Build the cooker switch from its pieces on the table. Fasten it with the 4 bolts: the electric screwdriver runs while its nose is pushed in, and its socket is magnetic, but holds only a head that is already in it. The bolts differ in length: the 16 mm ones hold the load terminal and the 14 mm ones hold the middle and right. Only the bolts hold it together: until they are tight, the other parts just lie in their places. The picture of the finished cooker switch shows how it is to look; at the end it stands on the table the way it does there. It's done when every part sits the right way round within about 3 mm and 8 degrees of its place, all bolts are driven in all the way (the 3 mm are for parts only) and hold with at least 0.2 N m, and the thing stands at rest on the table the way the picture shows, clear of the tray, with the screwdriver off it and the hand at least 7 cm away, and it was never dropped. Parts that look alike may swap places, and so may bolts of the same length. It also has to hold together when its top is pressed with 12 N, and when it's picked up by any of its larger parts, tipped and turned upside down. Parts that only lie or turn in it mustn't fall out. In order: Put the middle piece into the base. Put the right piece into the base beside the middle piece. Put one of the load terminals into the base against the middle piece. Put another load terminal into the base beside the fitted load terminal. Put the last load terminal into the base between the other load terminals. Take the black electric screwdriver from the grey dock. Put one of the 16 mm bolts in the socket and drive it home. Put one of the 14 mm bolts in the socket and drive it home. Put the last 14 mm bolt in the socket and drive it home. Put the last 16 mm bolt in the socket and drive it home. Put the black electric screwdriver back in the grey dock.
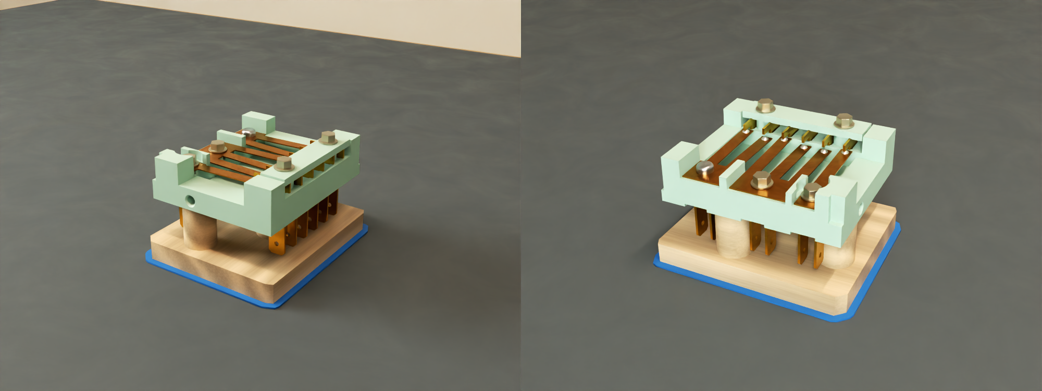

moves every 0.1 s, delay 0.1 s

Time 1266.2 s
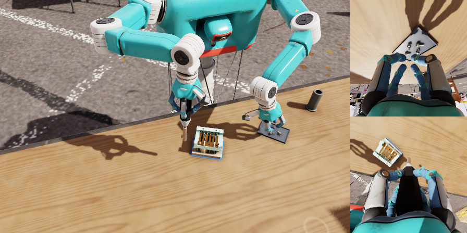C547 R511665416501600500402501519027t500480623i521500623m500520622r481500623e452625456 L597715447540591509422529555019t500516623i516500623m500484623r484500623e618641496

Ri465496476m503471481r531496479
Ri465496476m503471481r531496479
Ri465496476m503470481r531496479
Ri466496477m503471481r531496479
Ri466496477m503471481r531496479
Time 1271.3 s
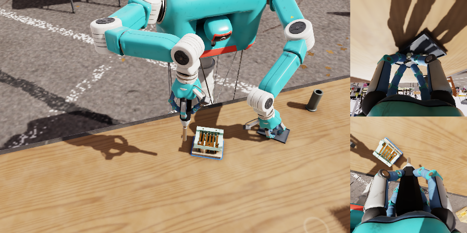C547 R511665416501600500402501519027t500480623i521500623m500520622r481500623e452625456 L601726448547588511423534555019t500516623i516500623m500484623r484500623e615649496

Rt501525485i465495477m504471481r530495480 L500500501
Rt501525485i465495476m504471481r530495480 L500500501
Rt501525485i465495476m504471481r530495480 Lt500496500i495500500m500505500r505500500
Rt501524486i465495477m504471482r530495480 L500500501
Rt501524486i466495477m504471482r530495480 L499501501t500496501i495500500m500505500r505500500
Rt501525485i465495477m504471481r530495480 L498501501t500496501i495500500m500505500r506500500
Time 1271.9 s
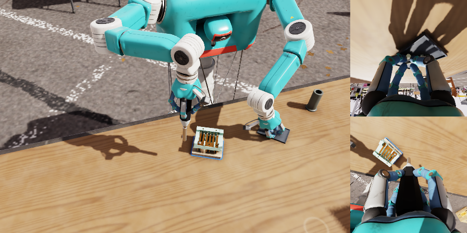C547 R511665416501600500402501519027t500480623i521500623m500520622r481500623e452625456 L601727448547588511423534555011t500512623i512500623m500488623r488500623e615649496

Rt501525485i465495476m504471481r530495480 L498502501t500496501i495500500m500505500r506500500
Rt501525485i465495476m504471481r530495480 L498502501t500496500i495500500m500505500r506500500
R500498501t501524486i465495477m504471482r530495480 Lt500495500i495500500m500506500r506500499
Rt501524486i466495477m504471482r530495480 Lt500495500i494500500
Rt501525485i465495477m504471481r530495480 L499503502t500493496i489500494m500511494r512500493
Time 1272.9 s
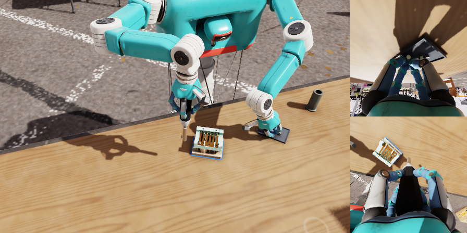C547 R511666416501600500402501519027t500480623i521500623m500520622r481500623e452626456 L600727448547588511423534554000t500505623i506500623m500495623r494500624e614649496

Rt501525485i465495476m504471481r530495480 L499489501
Rt501525485i465495476m504471481r530495480 L499485501
Rt501524485i466495477m504471481r530495480 L499485501
Ri466495477m504471481r530495480 L500490501
Ri465495476m504471481r530495480
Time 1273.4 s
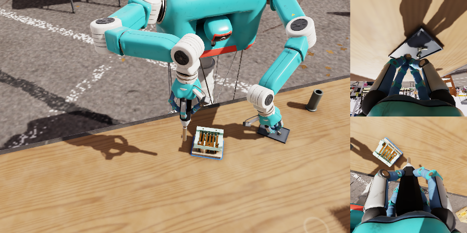C547 R511665416501600500402501519027t500480623i521500623m500520622r481500623e452625456 L600722448547588511423534555000t500505623i506500623m500495623r494500624e616646495

Rt501524486i465495476m504471481r530495480 Li467500471
Ri465495476m504471481r530495480
Rt501523486i466495477m504471481r530495480
Rt501523486i466495477m504471481r530495480
Rt501524486i465495476m504471481r530495480
Rt501524486i465495476m504471481r530495480
Rt501524486i465495476m504471481r530495480
Rt501524486i466495477m504471481r530495480
Rt501524486i466495477m504471481r530495480
Rt501523486i465495476m504471481r530495480
Rt501523486i465495476m504471481r530495480
Rt501524486i465495476m504471481r530495480
Rt501524486i466495477m504471481r530495480
Rt501524486i466495477m504471481r530495480
Rt501523486i465495476m504471481r530495480
Rt501523486i465495476m504471481r530495480
Rt501524486i465495476m504471481r530495480
Rt501524486i466495477m504471481r530495480
Rt501524486i466495477m504471481r530495480
Rt501523486i465495476m504471481r530495480
Rt501523486i465495476m504471481r530495480
Rt501524486i465495476m504471481r530495480
Rt501524486i466495477m504471481r530495480
Rt501524486i466495477m504471481r530495480
Rt501523486i465495476m504471481r530495480
Rt501523486i465495476m504471481r530495480
Rt501524486i465495476m504471481r530495480
Rt501524486i466495477m504471481r530495480
Rt501524486i466495477m504471481r530495480
R502497503t501523486i465495476m504471481r530495480 L498497501499500502500
R506497506500500499500t501523486i465495476m504471481r530495480 L494495500498499506500
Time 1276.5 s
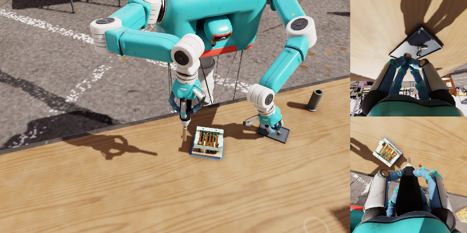C547 R511665416501600500402501519027t500480623i521500623m500520622r481500623e452625456 L600721448547588511423534554000t500505623i506500623m500495623r494500624e616645495

R514496509501500497500t501524486i465495476m504471481r530495480 L489493499496499513500
R522496513502500494500t501524486i466495476m504471481r530495480 L482490498493499522500
R530495517502500492500t501524487i466495477m504471482r530495481 L475487498490498530500
R536494521503499491500t501523487i465495477m504471482r530495481 L470484497489497536500
R539494523503500490500t501524486i465495476m504471481r530495480 L467483496489498540500
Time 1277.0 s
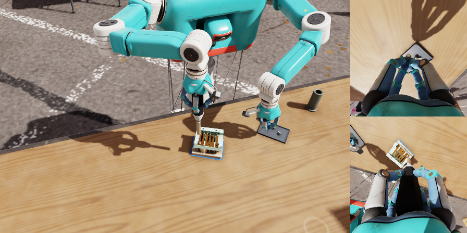C547 R523665422511599503402510519027t500480623i521500623m500520622r481500623e454626455 L589717447510600500414509550000t500505623i506500623m500495623r494500624e628642498

R539494525503500490500t501525485i465495476m504471481r530495480 L466483495489498541500
R537494524503500491500t501525485i465495476m504471481r530495480 L468484496490498540500
R536495522503500491500t501524486i466495477m504471481r530495480 L472487496491498535500
R531498518503500492500t501524486i466495477m504471481r530495480 L478490497493498528500
R523501514502500494500t501524486i465495477m504471482r530495481 L484493498495499519500
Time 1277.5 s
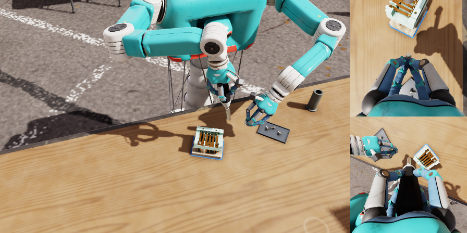C547 R544663435528596509405525520027t500480623i521500623m500520622r481500623e462629453 L571708443444581481424458550000t500505623i506500623m500495623r494500624e647654507

R515503510501500496500t501524485i465495476m504471481r530495480 L490495499497499511500
R508503506t501525485i465495476m504471481r530495480 L495497500499500505500
R503502502t501524486i466495477m504471482r530495481
Rt501524486i466495477m504471481r530495480
R499498501t501524486i465495476m504471481r530495480 L500499502
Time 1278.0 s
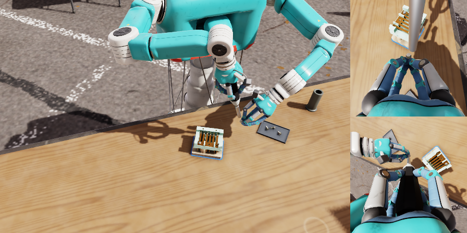C547 R550666438532594511407529520027t500480623i521500623m500520622r481500623e465631452 L567707442433571478430449551000t500505623i506500623m500495623r494500624e649661510

Rt501524486i465495476m504471481r530495480
Rt501524486i465495477m504471482r530495481
Rt501524486i466495477m504471481r530495480
Rt501524486i466495477m504471481r530495480
Rt501524486i465495476m504471481r530495480
Rt501524486i465495476m504471481r530495480
Rt501524486i465495477m504471482r530495481
Rt501524486i466495477m504471481r530495480
Rt501524486i466495477m504471481r530495480
Rt501524486i465495476m504471481r530495480
Rt501524486i465495476m504471481r530495480
Rt501524486i465495477m504471482r530495481
Rt501524486i466495477m504471481r530495480
Rt501524486i466495477m504471481r530495480
Rt501524486i465495476m504471481r530495480
Rt501524486i465495476m504471481r530495480
Rt501524486i466495477m504471481r530495480
Rt501524486i466495477m504471481r530495480
Rt501524486i466495477m504471481r530495480
Rt501524486i465495476m504471481r530495480
Rt501524486i465495476m504471481r530495480
Rt501524486i466495477m504471481r530495480
Rt501524486i466495477m504471481r530495480
Rt501524486i466495477m504471481r530495480
Rt501524486i465495476m505471481r530495480
Rt501524486i465495476m505471481r530495480
Rt501524486i466495476m505471481r530495480
Rt501524486i466495477m505471481r530495480
Rt501524486i466495477m505471481r530495480
Rt501524486i465495476m505471481r530495480
Rt501524486i465495476m505471481r530495480
Rt501524486i466495477m505471481r530495480
Rt501524486i466495477m505471481r530495480
Rt501524486i466495477m505471481r530495480
Rt501524486i465495476m505471481r530495480
Rt501524486i465495476m505471481r529495480
Rt501524486i466495477m505471481r529495480
Rt501524486i466495477m505471481r530495480
Rt501524486i466495477m505471481r529495481
Rt501524486i465495476m505471481r529495480
Rt501524486i465495476m505471481r529495480
Rt501524486i466495477m505471481r529495481
Rt501524486i466495477m505471481r529495480
Rt501524486i466495477m505471481r529495481
Rt501524486i465495476m505471481r529495480
Rt501524486i465495476m505471481r529495480
R500498501t501524486i466495477m505471481r529495481
R501500500t501524486i466495477m505471481r529495480
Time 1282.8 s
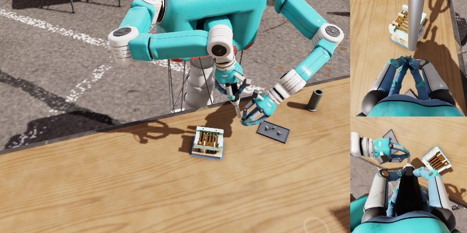C547 R550666438532594511407529520027t500480623i521500623m500520622r481500623e465631452 L567707442433571478430449551000t500505623i506500623m500495623r494500624e649661510

R502502499t501524486i466495477m505471481r529495481
R503505499t501524486i465495476m505471481r529494480
R504506499t501524486i465495476m505471481r529494480
R503504500t501524486i466495477m505471481r529494481 L500498501
R501501501t501524486i466495477m505471481r529494481
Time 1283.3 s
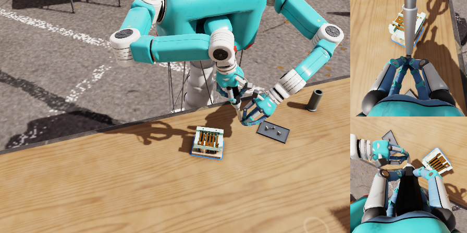C547 R551669437532594511407529520027t500480623i521500623m500520622r481500623e467633452 L567707442433571478430449551000t500505623i506500623m500495623r494500624e649661510

R500499502t501524486i466495477m505471481r529494481
R500499502t501524486i465495476m505471481r529494480
Rt501524486i466495477m505471481r529494481
R500499501499497500500t501524486i466495477m505471481r529494481
R500498501494484498500t501524486i466495477m505471481r529494481
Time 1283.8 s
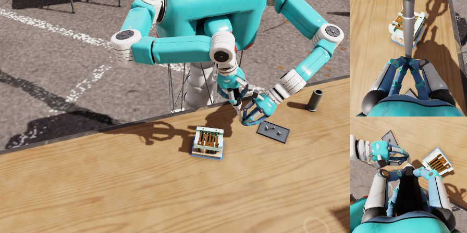C547 R552670437532594511407529520027t500480623i521500623m500520622r481500623e467634452 L568707443433571478430449551000t500505623i506500623m500495623r494500624e649661510

R500498501490471496500t501524487i465495477m505471482r529494481
R499498501489466496500t501524486i465495476m505471481r529494480 L499497501
R499498501488466496500t501524486i465495477m505471481r529494481
R500499502488466496500t501524486i466495477m505471481r529494481
R500499502488465496500t501524486i466495477m505471481r529494481
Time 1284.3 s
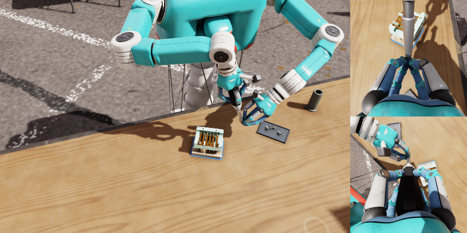C547 R552670437532594511411534469027t500480623i521500623m500520622r481500623e467635451 L568707442433571478430449550000t500505623i506500623m500495623r494500624e649661510

R500498501488465496500t501524486i466495477m505471481r529494481
R500498501490472497500t501524486i465495477m505471481r529494481
R499497501499497500500t501524486i465495476m505471481r529494481
R499497501508522502500t501524486i465495476m505471481r529494481
R499496501511534503500t501524486i466495477m505471481r529494481
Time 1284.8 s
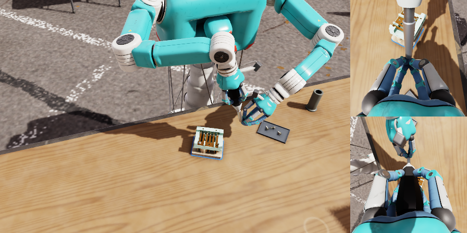C547 R552670437532594511436530429027t500480623i521500623m500520622r481500623e467637451 L567706442433571478430449551000t500505623i506500623m500495623r494500624e649661510

R499497501511536504500t501524486i466495477m505471481r529494481
R500497501512535504500t501524486i465495477m505471481r529494481
R500496501512534504500t501524486i465495476m505471481r529494480
R500496501511535504500t501524486i466495477m505471481r529494481
R500496501510532503500t501524486i466495477m505471481r529494481
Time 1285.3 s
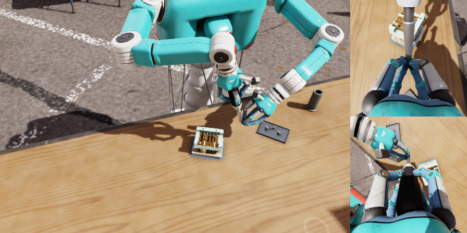C547 R552671437532594511406533489027t500480623i521500623m500520622r481500623e467635451 L567706442433571478430449551000t500505623i506500623m500495623r494500624e649661510

R500496501506518502500t501524486i466495477m505471481r529494481
R499496501502506501500t501524486i465495477m505471481r529494481
Rt501524486i465495477m505471481r529494481
Rt501524486i466495477m505471481r529494481
Rt501524486i466495477m505471481r529494481
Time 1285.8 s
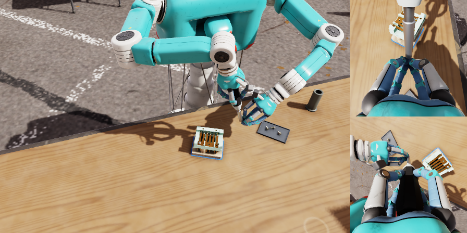C547 R552670437532594511407529520027t500480623i521500623m500520622r481500623e467634451 L567706442433571478430449551000t500505623i506500623m500495623r494500624e649661510

Rt501524486i465495476m505471481r529494481
Rt501524486i465495476m505471481r529494481
Rt501524486i465495477m505471481r529494481
Rt501524486i466495477m505471481r529494481
Rt501524486i466495477m505471481r529494481 L500500501r535500470
Rt501524486i465495476m505471481r529494481 Lt500481486i472500477m500528477r531500475
Rt501524486i465495476m505471481r529494481 Lt500495494i488500490m500511490r513500489
Rt501524486i465495477m505471481r529494481 Lt500509499i506500498m500493498r494500497
Rt501524486i466495477m505471481r529494481 Lt500512501i511500500m500488500r489500499
Rt501524486i465495477m505471481r529494481
Rt501524486i466495477m505471481r529494481 Lt500506501
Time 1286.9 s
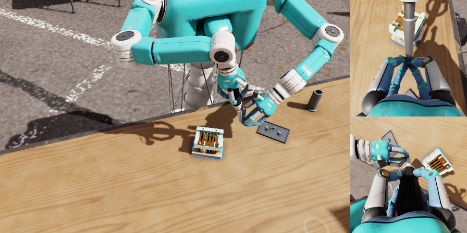C547 R552670437532594511407529520027t500480623i521500623m500520622r481500623e467634451 L568707442433571478430449551007t500511622i510500621m500490622r491500622e649661510

R500498501t501524486i465495477m505471481r529494481 Lt500502500
Rt501524486i465495477m505471481r529494481 Lr498500500
Rt501524486i465495477m505471481r529494481 L501497502
Rt501524486i466495477m505471481r529494481 L504496503
Rt501524486i466495477m505471481r529494481 L508498504
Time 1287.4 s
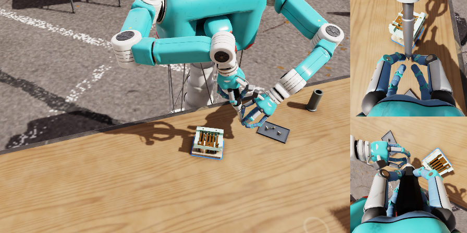C547 R552670437532594511407529520027t500480623i521500623m500520622r481500623e467634451 L568706443433571478430449551021t500517623i517500623m500483623r483500623e649661510

Rt501524486i465495477m505471481r529494481 L512502505
Rt501524486i465495476m505471481r529494481 L513507505
Rt501524486i465495476m505471481r529494481 L513510505
Rt501524486i466495477m505471481r529494481 L511510505
Rt501524486i466495477m505471481r529494481 L507508503
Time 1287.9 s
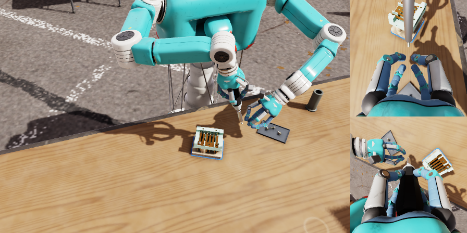C547 R552670437532594511407529520027t500480623i521500623m500520622r481500623e467634451 L574710445433571478430449550021t500517623i517500623m500483623r483500623e653662514

Rt501524486i466495477m505471481r529494481 L503504502
Rt501524486i465495476m505471481r529494481
Rt501524486i465495476m505471481r529494481 L500499501
Rt501524486i466495477m505471481r529494481
Rt501524486i466495477m505471481r529494481
Rt501524486i466495477m505471481r529494481
Rt501524486i465495476m505471481r529494481
Rt501524486i465495476m505471481r529494481
Rt501524486i466495477m505471481r529494481
Rt501524486i466495477m505471481r529494481
Rt501524486i466495477m505471481r529494481
Rt501524486i465495476m505471481r529494481
Rt501524486i465495476m505471481r529494481
Rt501524486i466495477m505471481r529494481
Rt501524486i466495477m505471481r529494481
Rt501524486i466495477m505471481r529494481
Rt501524486i465495476m505471481r529494481
Rt501524486i465495476m505471481r529494481
Rt501524486i466495477m505471481r529494481
Rt501524486i466495477m505471481r529494481
Rt501524486i466495477m505471481r529494481
Rt501524486i465495476m505471481r529494481
Rt501524486i465495476m505471481r529494481
Rt501524486i466495477m505471481r529494481
Rt501524486i466495477m505471481r529494481
Rt501524486i466495477m505471481r529494481
Rt501524486i465495476m505471481r529494481
Rt501524486i465495476m505471481r529494481
Rt501524486i466495477m505471481r529494481
Rt501524486i466495477m505471481r529494481
Rt501524486i466495477m505471481r529494481
Rt501524486i465495476m505471481r529494481
Rt501524486i465495476m505471481r529494481
Rt501524486i466495477m505471481r529494481
Rt501524486i466495477m505471481r529494481
Rt501524486i466495477m505471481r529494481
Rt501524486i465495476m505471481r529494481
Rt501524486i465495476m505471481r529494481
Rt501524486i466495477m505471481r529494481
Rt501524486i466494477m505471481r529494481
Rt501524487i466495477m505471481r529494482
Rt501524486i465495476m505471481r529494481
Rt501524486i465495476m505471481r529494481
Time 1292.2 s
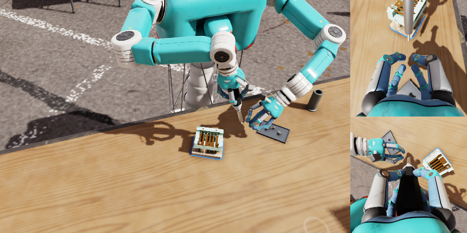C547 R552670437532594511407529520027t500480623i521500623m500520622r481500623e467634451 L576712445433571478430449551021t500517623i517500623m500483623r483500623e654664515

Rt501524486i466495476m505471481r529494481
Rt501524486i466494477m505471481r529494481
Rt501524486i466494477m505471481r529494481
Rt501524486i465495476m505471481r529494481
Rt501524486i465495476m505471481r529494481
Rt501524487i466494477m505471481r529494482
Rt501524486i466494477m505471481r529494481
Rt501524486i466494477m505471481r529494482
R497497501500501501500t501524486i465495476m505471481r529494481 L498498501500500501500
R492496502500502503500t501524486i465495476m505471481r529494481 L493498502501502503500
R484495503499503506500t501524486i466494477m505471481r529494482 L485498503503504506500
R474494505497505511500t501524486i466494477m505471481r528494482 L475497505505506510500
R467494506496507515500t501524486i466494477m505471481r529494482 L466497507507508513500
